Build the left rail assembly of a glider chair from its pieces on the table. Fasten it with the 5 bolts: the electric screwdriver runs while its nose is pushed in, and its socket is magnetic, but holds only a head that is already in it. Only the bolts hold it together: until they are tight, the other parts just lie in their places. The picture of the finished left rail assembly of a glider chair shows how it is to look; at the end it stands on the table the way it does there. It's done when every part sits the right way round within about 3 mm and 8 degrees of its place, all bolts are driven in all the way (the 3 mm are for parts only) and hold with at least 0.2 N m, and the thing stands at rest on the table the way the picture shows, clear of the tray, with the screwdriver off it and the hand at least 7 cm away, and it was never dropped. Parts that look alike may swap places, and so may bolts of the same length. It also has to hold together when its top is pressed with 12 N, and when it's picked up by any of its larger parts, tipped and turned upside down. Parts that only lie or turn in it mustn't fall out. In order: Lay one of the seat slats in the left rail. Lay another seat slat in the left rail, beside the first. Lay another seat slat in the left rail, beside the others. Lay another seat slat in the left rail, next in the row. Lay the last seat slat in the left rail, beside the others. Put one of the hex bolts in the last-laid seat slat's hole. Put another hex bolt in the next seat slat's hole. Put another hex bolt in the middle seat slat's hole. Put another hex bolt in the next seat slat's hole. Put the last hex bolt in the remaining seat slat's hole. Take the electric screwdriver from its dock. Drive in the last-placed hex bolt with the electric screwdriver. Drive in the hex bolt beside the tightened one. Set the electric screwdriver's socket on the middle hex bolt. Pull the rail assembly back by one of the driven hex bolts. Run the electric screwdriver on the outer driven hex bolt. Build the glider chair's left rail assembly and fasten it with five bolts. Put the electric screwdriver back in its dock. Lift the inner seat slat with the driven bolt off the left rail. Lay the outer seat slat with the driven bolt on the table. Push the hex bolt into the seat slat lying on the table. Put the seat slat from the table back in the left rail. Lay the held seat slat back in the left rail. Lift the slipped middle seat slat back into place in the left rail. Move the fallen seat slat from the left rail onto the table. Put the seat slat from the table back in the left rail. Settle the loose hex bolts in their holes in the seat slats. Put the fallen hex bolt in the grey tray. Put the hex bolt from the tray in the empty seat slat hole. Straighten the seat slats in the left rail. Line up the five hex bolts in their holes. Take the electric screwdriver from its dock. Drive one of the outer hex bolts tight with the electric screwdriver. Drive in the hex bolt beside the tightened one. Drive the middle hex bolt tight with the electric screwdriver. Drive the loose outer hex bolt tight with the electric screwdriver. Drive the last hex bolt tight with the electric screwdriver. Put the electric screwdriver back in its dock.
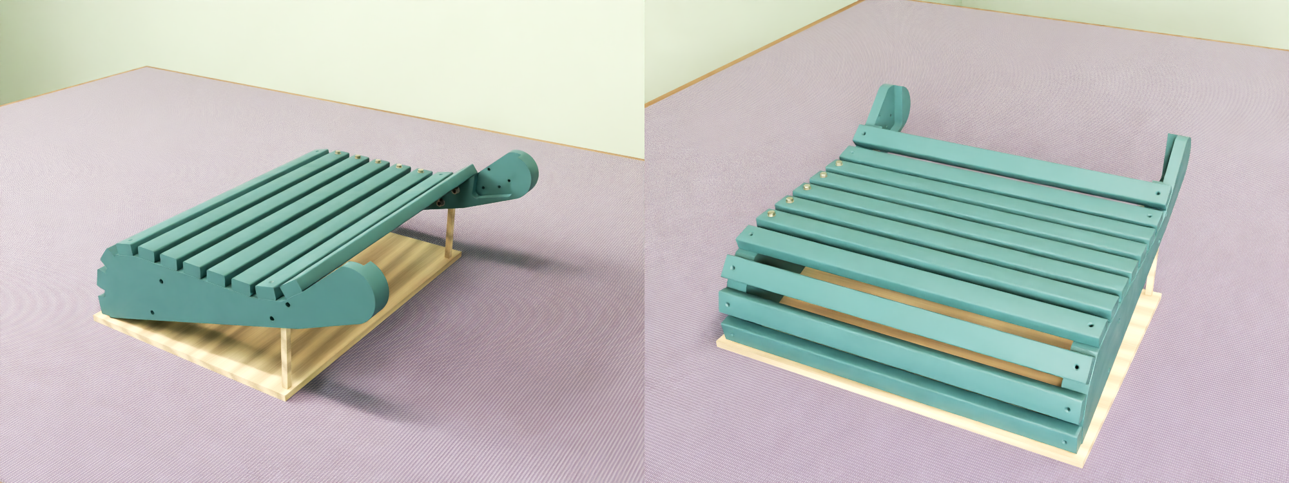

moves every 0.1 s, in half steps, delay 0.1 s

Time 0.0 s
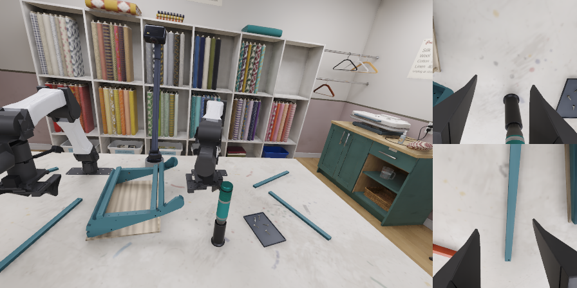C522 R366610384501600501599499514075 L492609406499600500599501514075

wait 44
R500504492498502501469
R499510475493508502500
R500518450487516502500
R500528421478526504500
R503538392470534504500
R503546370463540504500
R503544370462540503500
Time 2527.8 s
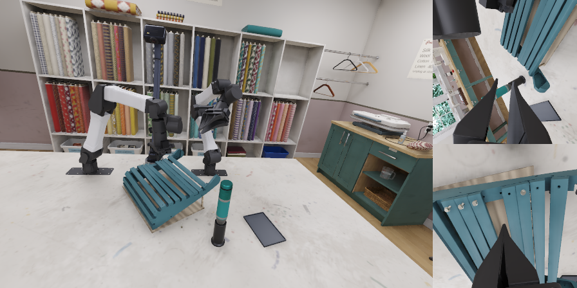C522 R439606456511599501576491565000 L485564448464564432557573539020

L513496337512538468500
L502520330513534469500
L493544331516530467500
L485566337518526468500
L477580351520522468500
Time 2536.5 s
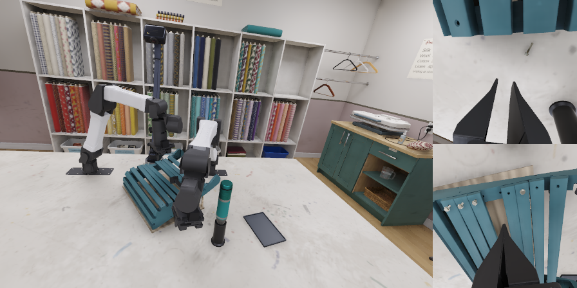C522 R440606456511599501576491565000 L476625378484598489592518534020

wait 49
L500508487499502504494
L500502500500500500500
L498492514501498496500
L499496531508496494500
L498504549513496491500
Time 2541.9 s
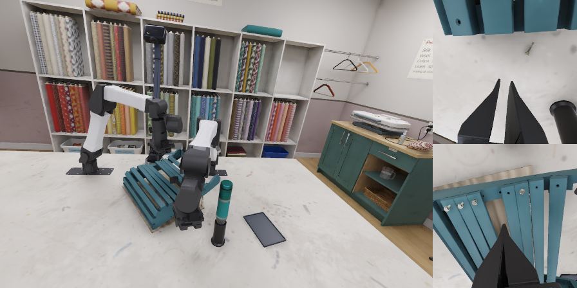C522 R440606456511599501576491565000 L476625378484598489592519534014

L500510565520494489500
L498508570520492487500
L498502564518494489500
L497498553514494489500
L499494537
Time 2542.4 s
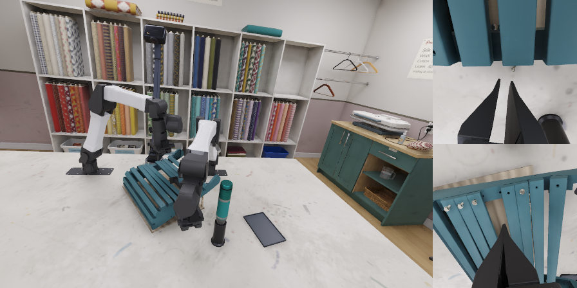C522 R440606456511599501576491565000 L476629386489599499592511537014

L501490523504496493500
hold
hold
hold
hold
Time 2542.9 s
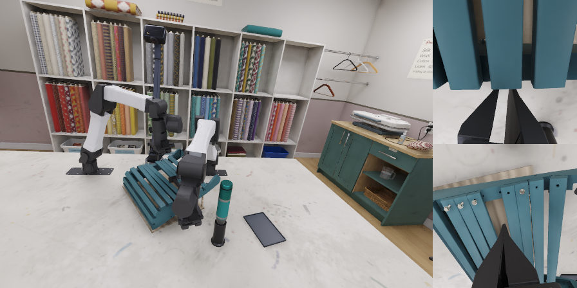C522 R440606456511599501576491565000 L476630390492600504592506539014

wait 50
L498492508501498498500
L499514512507498498500
L498534514511498497500
R504486501500500494500 L497546516515498498500
L499556518518500497500
L500564521520500497500
L500562521520500497500
L499552518
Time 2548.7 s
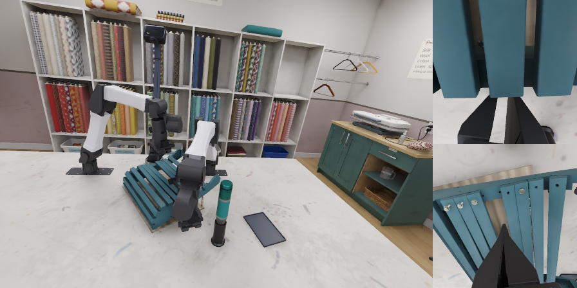C522 R440605456512599501576491565000 L476634391492599507592504540014

L499540516513500498500
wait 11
L499526510509500498500
L500520506506500500500
L501518504504500499486
L501516502
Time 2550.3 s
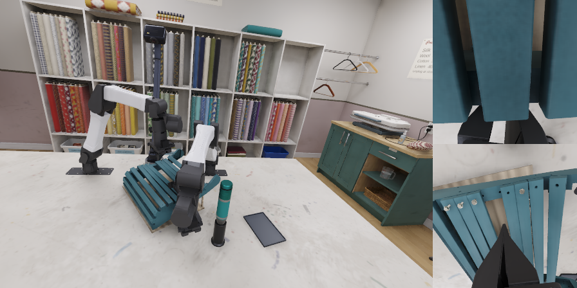C522 R440605456512599501576491565000 L476637392493599511592503540014

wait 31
L499508502502500499500
L497482495494500500500
L497452489487500502500
L497430482479500502500
L496408478472500504500
L495390474465500504500
